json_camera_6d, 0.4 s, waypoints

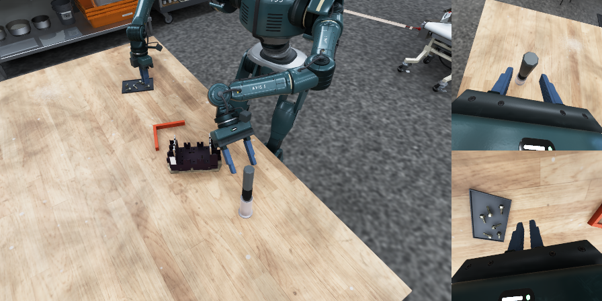R -358 -315 1365, 0 75 66, 65 50 -57, 13. L 49 42 875, 33 94 12, -88 35 -32, 56. Base. Camera 1654, 0 -67 -75
{"right": {"position": [-0.358, -0.315, 1.365], "rotation": [0.760, -0.435, 0.483, 0.650, 0.503, -0.570], "gripper": 0.013}, "left": {"position": [0.049, 0.042, 0.875], "rotation": [0.347, 0.003, -0.938, -0.879, 0.350, -0.324], "gripper": 0.056}, "base": [0.000, 0.000, 0.000]}

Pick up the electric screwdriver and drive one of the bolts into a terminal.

{"right": {"position": [-0.423, -0.352, 1.451], "rotation": [0.884, -0.348, 0.312, 0.468, 0.654, -0.595], "gripper": 0.013}, "left": {"position": [0.049, 0.049, 0.877], "rotation": [0.340, -0.002, -0.940, -0.880, 0.352, -0.319], "gripper": 0.056}, "base": [0.000, 0.000, 0.000]}
